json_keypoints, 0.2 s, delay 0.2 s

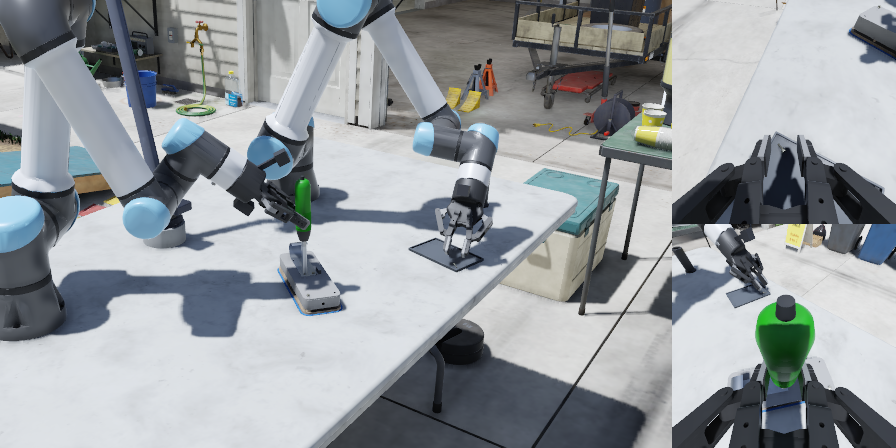R 400 -10 167, 60 52 -60, 66 -75 1, 31. L 617 297 50, 16 -69 -71, -97 -23 0, 30. Camera 1243 -1134 758, -51 76 -40, 83 56 2
{"right": {"points": [327.7, -72.9, 239.8, 383.2, 8.9, 167.0, 417.1, -29.6, 167.7]}, "left": {"points": [597.7, 380.1, 134.7, 592.2, 291.6, 50.1, 640.9, 302.9, 49.9]}}

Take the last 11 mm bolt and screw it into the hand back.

{"right": {"points": [330.9, -73.9, 239.0, 389.3, 3.9, 165.7, 416.9, -27.4, 166.3]}, "left": {"points": [597.5, 380.0, 134.8, 591.9, 291.5, 50.2, 640.7, 302.7, 49.9]}}
